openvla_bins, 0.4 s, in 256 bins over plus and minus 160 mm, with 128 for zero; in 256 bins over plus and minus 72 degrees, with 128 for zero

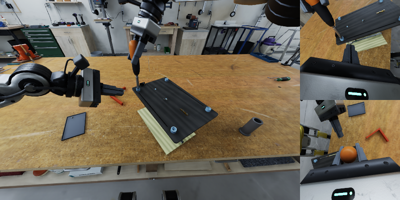R -62 -149 361, -45 79 42, -44 -60 67, 34. L -113 -30 371, 74 8 67, 20 92 -33, 2. Base. Head -2 42. Camera 450, 0 -74 -67

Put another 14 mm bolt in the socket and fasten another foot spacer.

128 128 128 128 128 128 57 196 132 132 112 142 93 1 128 128 128 128 128
